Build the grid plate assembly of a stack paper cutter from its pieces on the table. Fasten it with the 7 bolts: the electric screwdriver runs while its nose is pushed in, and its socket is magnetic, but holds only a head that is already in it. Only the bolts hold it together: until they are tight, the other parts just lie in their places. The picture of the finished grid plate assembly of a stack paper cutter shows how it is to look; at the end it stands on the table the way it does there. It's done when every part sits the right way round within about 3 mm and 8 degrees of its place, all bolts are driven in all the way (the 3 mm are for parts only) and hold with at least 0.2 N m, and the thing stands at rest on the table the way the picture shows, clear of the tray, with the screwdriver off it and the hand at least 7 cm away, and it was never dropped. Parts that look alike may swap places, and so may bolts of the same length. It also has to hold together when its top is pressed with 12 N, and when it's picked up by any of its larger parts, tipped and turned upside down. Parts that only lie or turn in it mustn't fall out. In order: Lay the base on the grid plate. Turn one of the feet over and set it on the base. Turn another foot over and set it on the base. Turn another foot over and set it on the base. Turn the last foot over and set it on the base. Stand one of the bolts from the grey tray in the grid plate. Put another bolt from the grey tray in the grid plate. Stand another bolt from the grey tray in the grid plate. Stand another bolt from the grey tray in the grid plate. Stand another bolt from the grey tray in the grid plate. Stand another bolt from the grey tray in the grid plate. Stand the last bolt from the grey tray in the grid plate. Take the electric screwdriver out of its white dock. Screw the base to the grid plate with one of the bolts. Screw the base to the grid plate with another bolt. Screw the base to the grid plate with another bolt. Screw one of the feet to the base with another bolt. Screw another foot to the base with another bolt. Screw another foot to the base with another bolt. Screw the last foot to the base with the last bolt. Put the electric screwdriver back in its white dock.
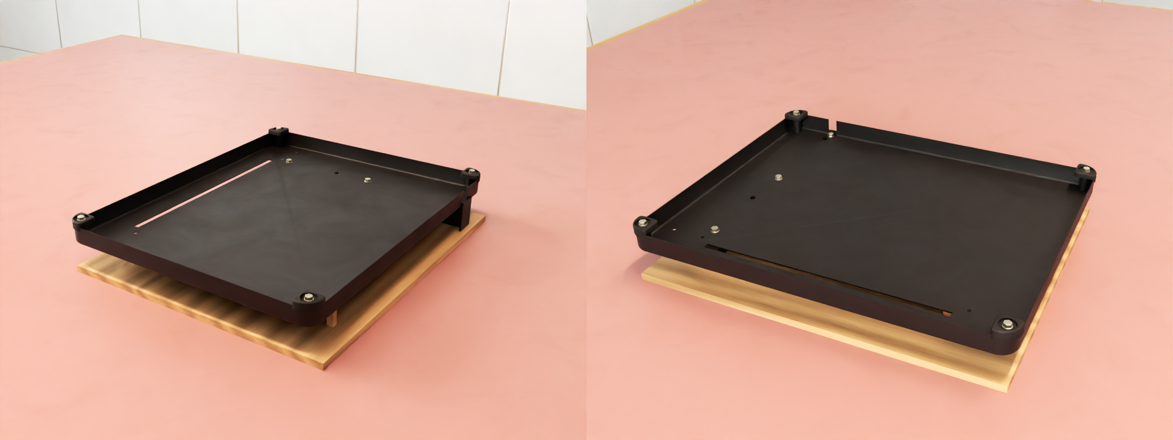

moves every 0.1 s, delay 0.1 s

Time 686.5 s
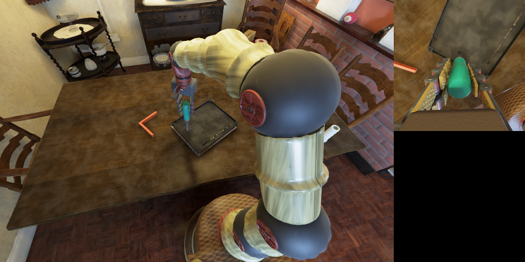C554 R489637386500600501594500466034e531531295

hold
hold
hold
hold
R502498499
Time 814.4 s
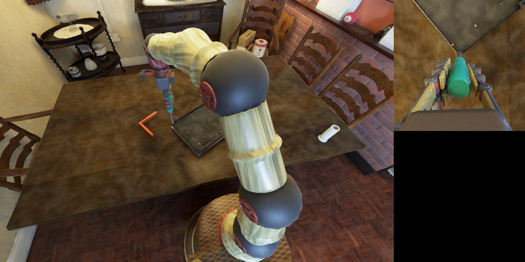C554 R467637398501600501507501400034e518539310

hold
hold
R501502499
hold
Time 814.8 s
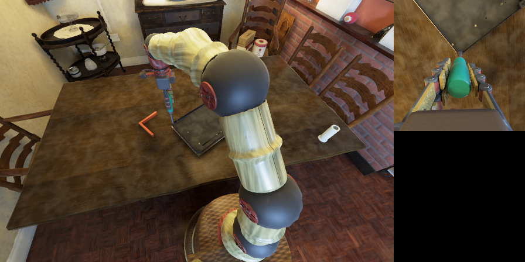C554 R467637398501600501507501400034e518539310

R501503499
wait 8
R501501499
R501485498
R501463497
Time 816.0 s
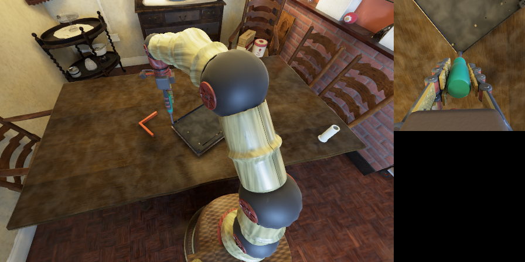C554 R467637398501600501507501400034e518539311

R501460497
R502474498
hold
hold
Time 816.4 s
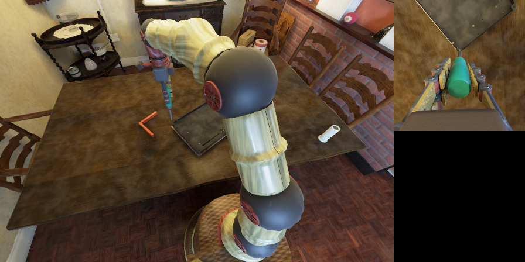C554 R467625397500600501507501400034e520537308

hold
hold
hold
hold
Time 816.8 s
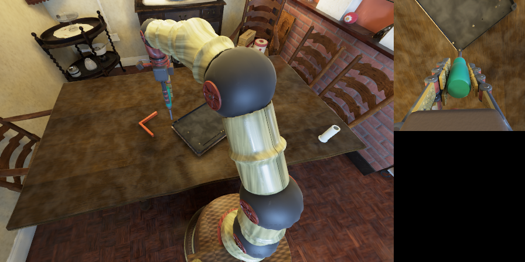C554 R467626397501600501507501400034e520537308

hold
hold
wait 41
R502497499
R508497498500499500500
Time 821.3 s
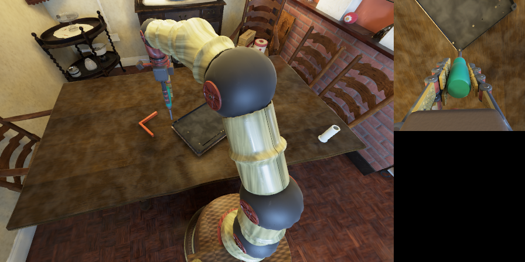C554 R467626397501600501507501400034e520537308

R517498497500496500500
R532498496500493500500
R545497495500490500500
R554496492500489500500
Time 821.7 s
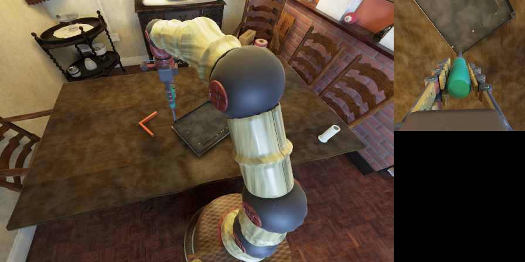C554 R474626396501600501512501401034e523535306

R556497490500488500500
R556498490500488500500
R556499490500489499500
R557498490500489499500
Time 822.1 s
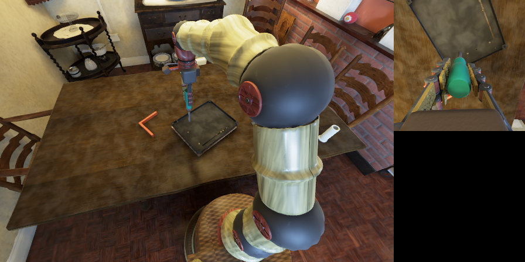C554 R495626394499600501528501404034e532531298

R557497490500489499500
R557499492500490499500
R556504493500491499500
R551510493499491499500
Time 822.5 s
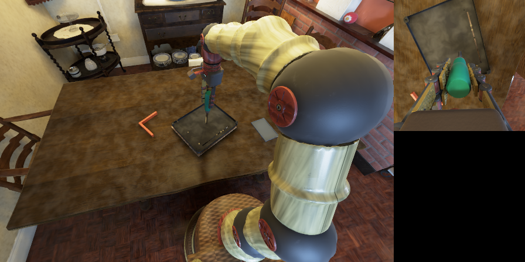C554 R518626390500600501542501409034e540529291

R544513492500492499500
R531514494500495499500
R518512497500497499500
R508507499
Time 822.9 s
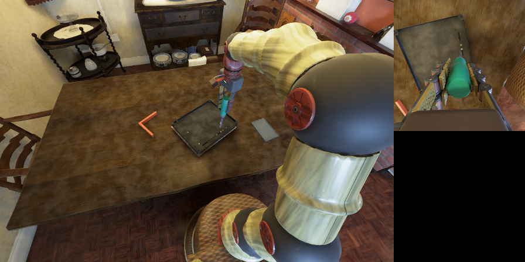C554 R536632388500600501552501414034e543529288

hold
hold
hold
hold
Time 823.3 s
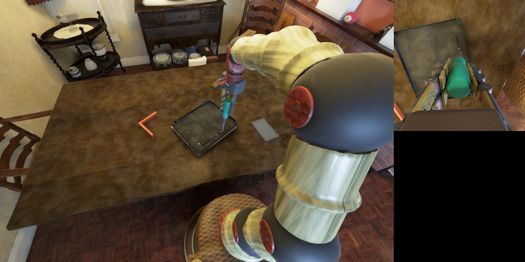C554 R538634388501600500553500415034e544529289

hold
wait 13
R499503498
R497510497
R496512497
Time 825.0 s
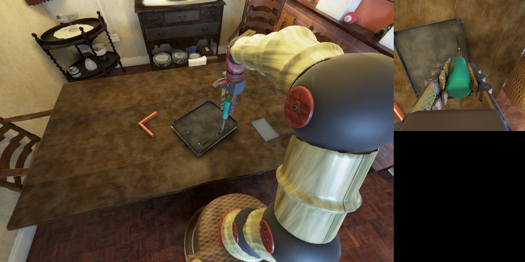C554 R538634388500600501553500415034e544529289

R498506498
hold
R501497499
hold
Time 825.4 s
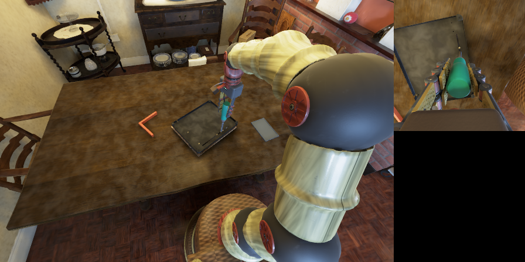C554 R536639387501600500553500415034e543530290

hold
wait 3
R501499499
R501503499
R500505499
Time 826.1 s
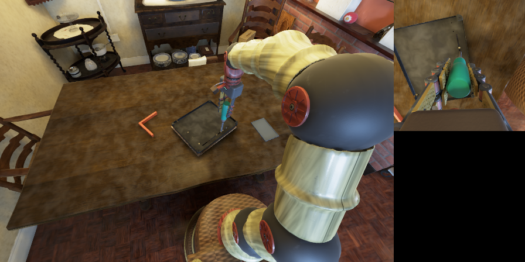C554 R536639387500600501553500415034e543530290

R500503499
hold
hold
hold
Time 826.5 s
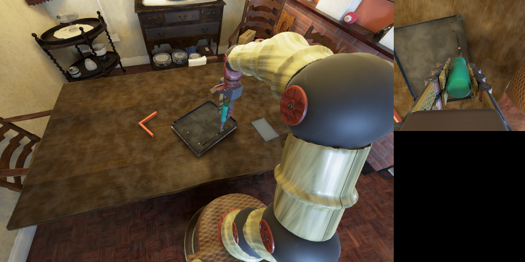C554 R536641387501600500553500415034e543530291

hold
hold
hold
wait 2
R501496499
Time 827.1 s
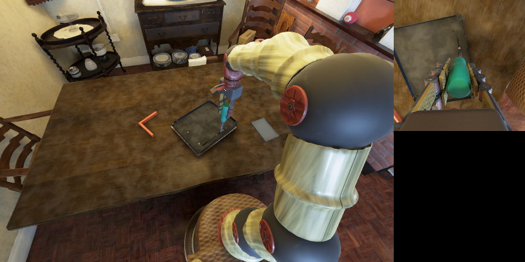C554 R536641387500600500553500415034e543530291

R501495499
R500493499
R500491498
R500487498
